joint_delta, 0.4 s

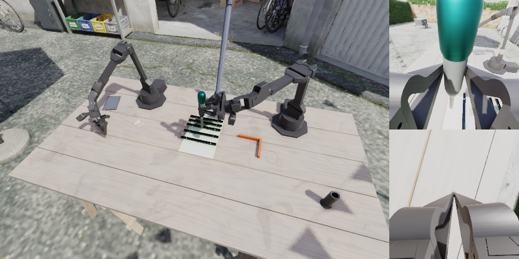R joints -25 11 114 47 47 7, 483 -548 833, 47 37 -80, 74 33 59, 2. L joints 40 12 83 73 43 99, 408 7 1090, 12 -96 -26, -99 -13 0, 29. Camera 1066 196 1683, -64 -22 -73, -29 96 -3

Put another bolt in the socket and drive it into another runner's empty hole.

R603517482597487570498 L500500500500500500490
